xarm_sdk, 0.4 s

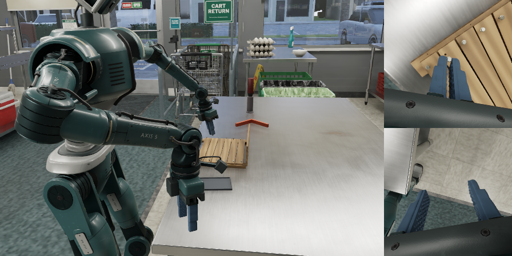R 375 -335 151, 0 0 -100, 50 -87 0, 56. L 360 582 56, 23 5 -97, 66 -74 12, 5. Base. Camera 496 -1068 631, -13 94 -32, 99 13 -2
right.set_servo_cartesian([374.6, -334.7, 151.0, -179.9, -0.2, 29.8])
right.set_gripper_position(433)
left.set_servo_cartesian([359.7, 582.4, 55.9, 173.1, -11.6, 42.8])
left.set_gripper_position(41)
base.move(0.0, 0.0, 0.0)

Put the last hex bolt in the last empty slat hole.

right.set_servo_cartesian([374.6, -334.7, 151.0, -180.0, -0.2, 29.8])
left.set_servo_cartesian([359.1, 581.7, 47.8, 172.6, -11.6, 42.9])
left.set_gripper_position(0)
base.move(0.0, -0.1, 0.0)
